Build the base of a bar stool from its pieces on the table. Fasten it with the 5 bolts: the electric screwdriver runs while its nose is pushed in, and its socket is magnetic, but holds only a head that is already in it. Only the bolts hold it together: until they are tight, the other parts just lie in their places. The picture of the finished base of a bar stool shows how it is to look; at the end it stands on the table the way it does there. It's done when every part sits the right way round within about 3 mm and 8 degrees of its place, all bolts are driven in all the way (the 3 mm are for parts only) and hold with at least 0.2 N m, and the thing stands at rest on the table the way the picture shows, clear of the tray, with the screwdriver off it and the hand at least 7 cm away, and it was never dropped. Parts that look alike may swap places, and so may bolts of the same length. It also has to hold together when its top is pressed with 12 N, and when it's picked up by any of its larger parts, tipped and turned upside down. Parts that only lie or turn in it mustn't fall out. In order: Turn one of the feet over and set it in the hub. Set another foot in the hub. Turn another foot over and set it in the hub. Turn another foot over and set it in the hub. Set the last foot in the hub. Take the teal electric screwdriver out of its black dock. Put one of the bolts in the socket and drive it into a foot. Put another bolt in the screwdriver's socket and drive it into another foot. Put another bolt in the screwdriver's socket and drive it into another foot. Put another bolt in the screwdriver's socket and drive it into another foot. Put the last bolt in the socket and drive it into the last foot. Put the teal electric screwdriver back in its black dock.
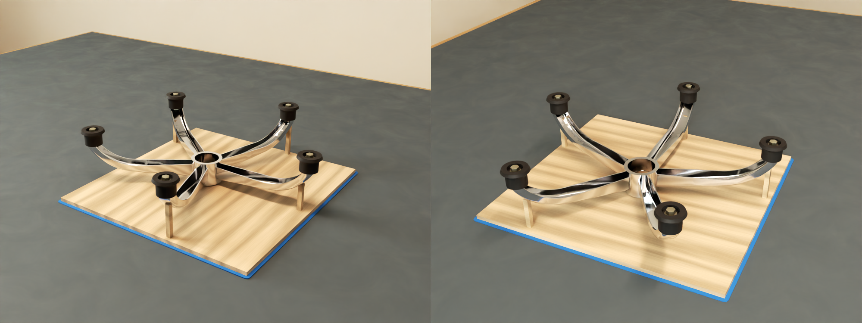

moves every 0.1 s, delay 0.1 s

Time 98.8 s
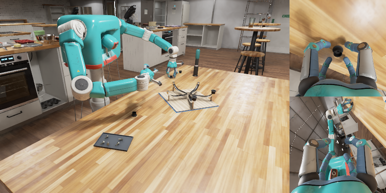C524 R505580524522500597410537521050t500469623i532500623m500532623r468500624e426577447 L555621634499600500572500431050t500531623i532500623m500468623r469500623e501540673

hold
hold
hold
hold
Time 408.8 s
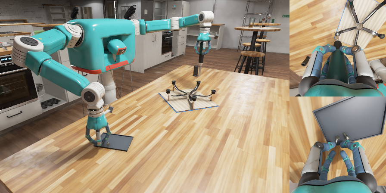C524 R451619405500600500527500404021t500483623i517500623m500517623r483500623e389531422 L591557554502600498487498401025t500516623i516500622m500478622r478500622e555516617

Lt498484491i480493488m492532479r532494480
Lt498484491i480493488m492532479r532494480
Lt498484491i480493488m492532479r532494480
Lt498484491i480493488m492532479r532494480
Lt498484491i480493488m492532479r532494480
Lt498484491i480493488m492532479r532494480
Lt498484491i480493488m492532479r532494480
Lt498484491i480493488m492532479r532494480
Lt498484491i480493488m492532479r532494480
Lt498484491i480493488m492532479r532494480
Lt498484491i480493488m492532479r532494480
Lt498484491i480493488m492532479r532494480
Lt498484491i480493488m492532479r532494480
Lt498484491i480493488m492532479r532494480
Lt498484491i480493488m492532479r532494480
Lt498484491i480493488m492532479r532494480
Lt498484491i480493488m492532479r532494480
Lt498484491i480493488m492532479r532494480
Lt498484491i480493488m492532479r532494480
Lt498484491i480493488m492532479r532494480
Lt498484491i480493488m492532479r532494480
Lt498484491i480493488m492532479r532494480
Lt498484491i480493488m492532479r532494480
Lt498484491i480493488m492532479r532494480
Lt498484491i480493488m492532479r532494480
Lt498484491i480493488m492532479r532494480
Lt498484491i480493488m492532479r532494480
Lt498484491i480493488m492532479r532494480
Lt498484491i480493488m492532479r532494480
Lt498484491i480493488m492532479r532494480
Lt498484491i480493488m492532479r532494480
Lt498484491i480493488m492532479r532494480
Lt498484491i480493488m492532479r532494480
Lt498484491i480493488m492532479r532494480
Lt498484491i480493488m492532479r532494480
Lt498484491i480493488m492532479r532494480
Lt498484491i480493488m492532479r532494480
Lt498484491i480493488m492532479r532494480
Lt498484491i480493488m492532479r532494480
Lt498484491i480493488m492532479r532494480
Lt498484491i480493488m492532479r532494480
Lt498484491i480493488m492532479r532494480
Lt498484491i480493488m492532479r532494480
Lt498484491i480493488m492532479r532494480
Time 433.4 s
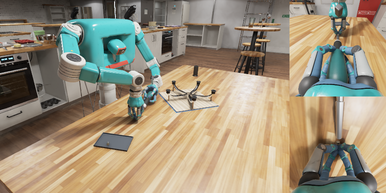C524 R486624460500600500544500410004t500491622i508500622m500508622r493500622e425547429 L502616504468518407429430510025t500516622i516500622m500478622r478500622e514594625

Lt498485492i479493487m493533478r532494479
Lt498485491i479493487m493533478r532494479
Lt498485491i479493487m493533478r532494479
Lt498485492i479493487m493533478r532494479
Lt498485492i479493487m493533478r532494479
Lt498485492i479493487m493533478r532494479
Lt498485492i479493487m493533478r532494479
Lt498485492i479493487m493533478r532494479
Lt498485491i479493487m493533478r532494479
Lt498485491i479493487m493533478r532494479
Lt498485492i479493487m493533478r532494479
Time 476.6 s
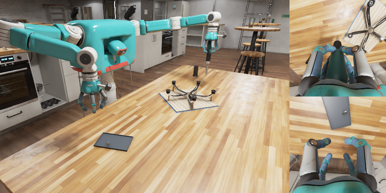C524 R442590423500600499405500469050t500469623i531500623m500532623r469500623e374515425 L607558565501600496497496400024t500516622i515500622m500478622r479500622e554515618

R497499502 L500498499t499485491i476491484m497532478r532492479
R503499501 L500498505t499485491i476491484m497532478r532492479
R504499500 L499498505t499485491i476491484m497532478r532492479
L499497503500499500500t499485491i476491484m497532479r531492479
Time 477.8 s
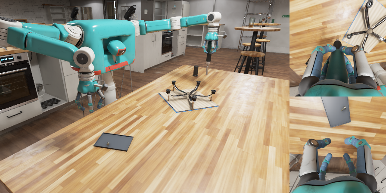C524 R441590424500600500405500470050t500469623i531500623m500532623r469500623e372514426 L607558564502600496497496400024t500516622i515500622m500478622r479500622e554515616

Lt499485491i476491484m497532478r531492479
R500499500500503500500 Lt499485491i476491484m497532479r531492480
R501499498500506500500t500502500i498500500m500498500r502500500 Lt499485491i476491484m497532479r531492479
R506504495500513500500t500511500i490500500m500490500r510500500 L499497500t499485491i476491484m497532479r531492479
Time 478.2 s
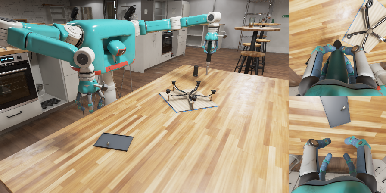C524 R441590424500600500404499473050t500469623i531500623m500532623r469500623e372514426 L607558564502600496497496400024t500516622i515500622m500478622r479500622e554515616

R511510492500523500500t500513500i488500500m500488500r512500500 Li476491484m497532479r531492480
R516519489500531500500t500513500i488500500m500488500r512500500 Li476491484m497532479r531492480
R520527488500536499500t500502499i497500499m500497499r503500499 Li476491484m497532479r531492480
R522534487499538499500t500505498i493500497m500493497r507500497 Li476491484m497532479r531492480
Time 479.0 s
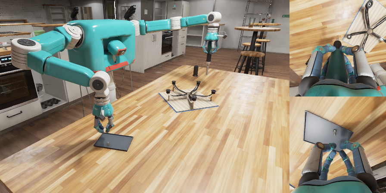C524 R457613414499600500421499561014t500487621i514500621m500514621r486500621e388533421 L607558564502600496497496400024t500516622i515500622m500478622r479500622e554515616

R505515496499513499500i499500500m500499500r501500500 Li476491484m498532479r531492480
R502508499499507499500 Li475491484m498532479r531492480
Li475491484m498532479r531492480
Li475491484m498532479r531492480
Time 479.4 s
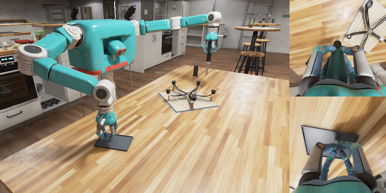C524 R459619412500600499433500574013t500487621i513500620m500513621r487500620e392538422 L607558564502600496497496400024t500516622i515500622m500478622r479500622e554515616

Rt500501500 Li475491484m498532479r531492480
Li475491484m498532479r531492480
Li475491484m498532479r531492480
Ri499500500m500499500r501500500 Li475491484m498532479r531492480
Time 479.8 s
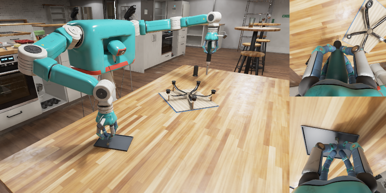C524 R459619412500600499433500574012t500488621i513500620m500513621r487500620e393539422 L607558564502600496497496400024t500516622i515500622m500478622r479500622e554515616

Li475491484m498532479r531492480
Li475491483m498532478r531492479
Li475491483m498532478r531492479
Rt500501500 Li475491484m498532479r531492480
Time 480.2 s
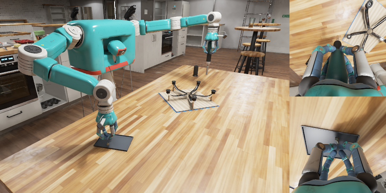C524 R459619412500600499433500574011t500488621i512500620m500512621r488500620e392538422 L607558564502600496497496400024t500516622i515500622m500478622r479500622e554515616

Li475491484m498532479r531492480
R500498500i499500500m500499500 L499497501i475491484m498532479r531492480
Rr501500500 Li475491484m498532479r531492480
Li475491483m498532478r531492479
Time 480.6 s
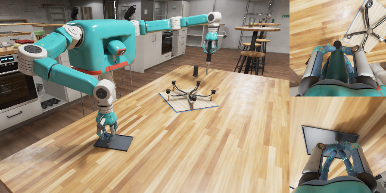C524 R459619412500600499433501574010t500489621i512500621m500512621r488500620e393538422 L607558564502600496497496400024t500516622i515500622m500478622r479500622e554515616

R499499501 Li475491483m498532478r531492479
Rt500496502i504500503m500503503r497500503 Li475491483m498532479r531492480
Li475491483m498532479r531492480
Ri503500502m500503502r497500502 Li475491483m498532479r531492480
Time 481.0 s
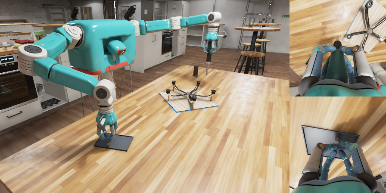C524 R459619412500600499433501574012t500487622i513500622m500513622r487500622e393539422 L607558564502600496497496400024t500516622i515500622m500478622r479500622e554515616

Li475491483m498532478r531492480
Li475491483m498532478r531492480
Li475491483m498532479r531492480
Li475491483m498532479r531492480
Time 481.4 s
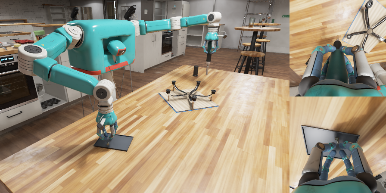C524 R459619412500600499433500574016t500485623i515500623m500515623r485500623e393539422 L607558564502600496497496400024t500516622i515500622m500478622r479500622e554515616

Li475491483m498532479r531492480
Li475491483m498532478r531492480
Li475491483m498532478r531492480
Li475491483m498532479r531492480
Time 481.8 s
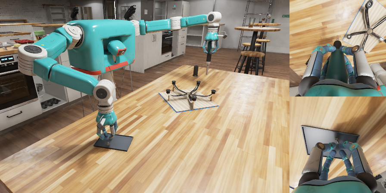C524 R459619412500600499433500574016t500485623i515500623m500515623r485500623e393539422 L607558564502600496497496400024t500516622i515500622m500478622r479500622e554515616

Li475491483m498532479r531492480
Li475491483m498532479r531492480
Li475491483m498532478r531492480
Li475491483m498532478r531492480
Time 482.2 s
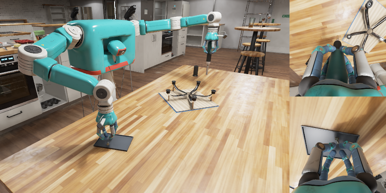C524 R459619412500600499433500574016t500485623i515500623m500515623r485500623e393539422 L607558564502600496497496400024t500516622i515500622m500478622r479500622e554515616

Li475491483m498532479r531492480
Li475491483m498532479r531492480
Li475491483m498532479r531492480
Li475491483m498532478r531492480
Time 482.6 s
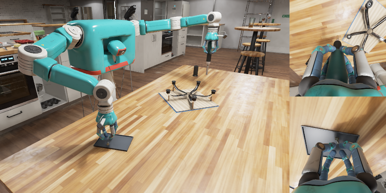C524 R459619412500600499433500574016t500485623i515500623m500515623r485500623e393539422 L607558564502600496497496400024t500516622i515500622m500478622r479500622e554515616

Li475491483m498532478r531492480
Li475491483m498532479r531492480
Li475491483m498532479r531492480
Li475491483m498532479r531492480
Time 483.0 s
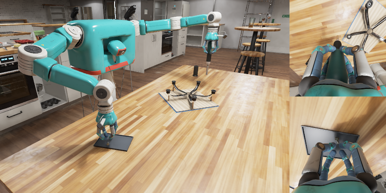C524 R459619412500600499433500574016t500485623i515500623m500515623r485500623e393539422 L607558564502600496497496400024t500516622i515500622m500478622r479500622e554515616

Li475491483m498532479r531492480
Li475491483m498532479r531492480
Li475491483m498532479r531492480
Li475491483m498532479r531492480
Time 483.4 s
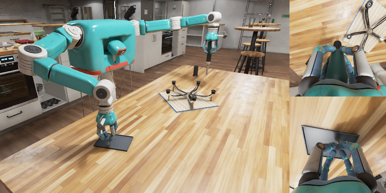C524 R459619412500600499433500574016t500485623i515500623m500515623r485500623e393539422 L607558564502600496497496400024t500516622i515500622m500478622r479500622e554515616

Li475491483m498532479r531492480
Li475491483m498532479r531492480
Li475491483m498532479r531492480
Li475491483m498532479r531492480
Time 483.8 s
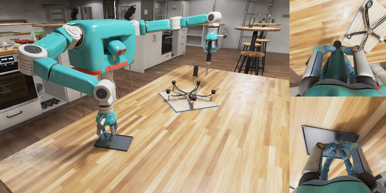C524 R459619412500600499433500574016t500485623i515500623m500515623r485500623e393539422 L607558564502600496497496400024t500516622i515500622m500478622r479500622e554515616

Li475491483m498532479r531492480
Rt500502500i499500500m500498500r501500500 Li475491483m498532479r531492480
R499498497500498500500t500505500i495500500m500495500r505500500 Li475491482m498532478r531492480
R499498492500495500500t500505500 Li475491482m498532478r531492480
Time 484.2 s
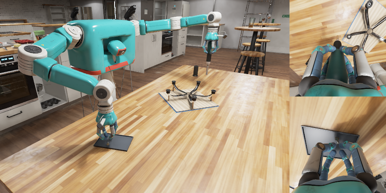C524 R459619412500600499432500574015t500486623i514500623m500514623r486500623e393539422 L607558564502600496497496400024t500516622i515500622m500478622r479500622e554515616

R500499486501492500500t500506500i495500500m500495500r505500500 Li475491483m498532479r531492480
R501500482501489500500t500505500i495500500m500495500r505500500 Li475491483m498532479r531492480
R501500482500490500500t500505500i495500500m500495500r505500500 Li475491483m498532479r531492480
R500500486500492500500t500506500i494500500m500494500r506500500 Li475491483m498532478r531492480
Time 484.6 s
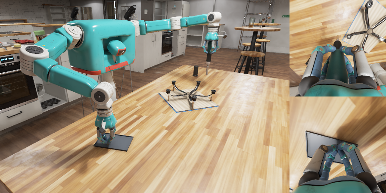C524 R460619405500600500423500564003t500492624i509500624m500509624r491500624e394539422 L607558564502600496497496400024t500516622i515500622m500478622r478500622e554515616

R500500492500495500500t500503499i496500499m500497499r504500499 Li475491483m498532478r531492480
R500501497t500507496i491500495m500491495r509500495 Li475491483m498532479r531492480
R499501500t500512493i484500491m500484491r516500491 Li475491483m498532479r531492480
Rt500515491i480500487m500480487r520500487 Li475492483m498532479r531492480
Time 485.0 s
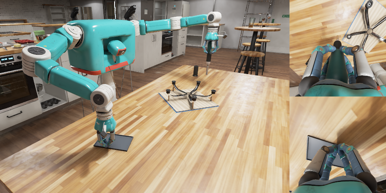C524 R460620402499600500420499560000t500494624i507500624m500507624r493500624e396540422 L607558564502600496497496400024t500516622i515500622m500478622r478500622e554515616

Ri480500488m500481488r520500488 Li475492483m498532479r531492481
Li475492483m498532479r531492481
Rr519500488 Li475492482m498532478r531492480
Li475492482m498532478r531492480
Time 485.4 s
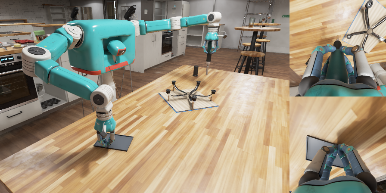C524 R460620402499600500420499560000t500495624i506500624m500506623r494500624e396540422 L607558564502600496497496400024t500516622i515500622m500478622r478500622e554515616

Li475492483m498532479r531492480
Li475492483m499532479r531492480
R500500500 Li475492483m499532479r531492481
R499502500 Li475492482m499532478r531492480
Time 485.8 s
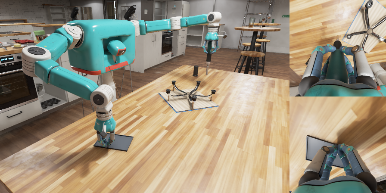C524 R460620402499600500420499560000t500495624i506500624m500506623r494500624e396540422 L607558564502600496497496400024t500516622i515500622m500478622r478500622e554515616

R499503501 Li475492482m499532478r531492480
R499502501 Li475492483m499532479r531492481
R499501501 Li475492483m499532479r531492480
Li475492483m499532479r531492481
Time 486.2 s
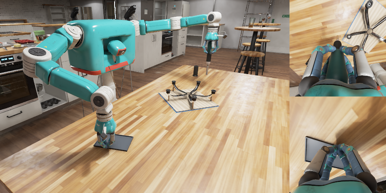C524 R460622402499600500420499560000t500495624i506500624m500506623r494500624e396541422 L607558564502600496497496400024t500516622i515500622m500478622r478500622e554515616

Li475492482m499532478r531492480
Li475492482m499532478r531492480
Li475492483m499532479r531492481
Li475492483m499532479r531492480
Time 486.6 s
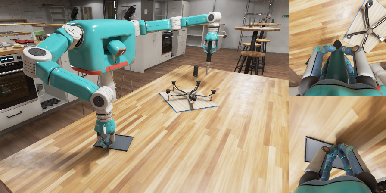C524 R460622402499600500420499560000t500495624i506500624m500506623r494500624e396541422 L607558564502600496497496400024t500516622i515500622m500478622r478500622e554515616

Li475492483m499532479r531492481
Li475492482m499532478r531492480
Li475492482m499532478r531492480
Li475492483m499532479r531492481
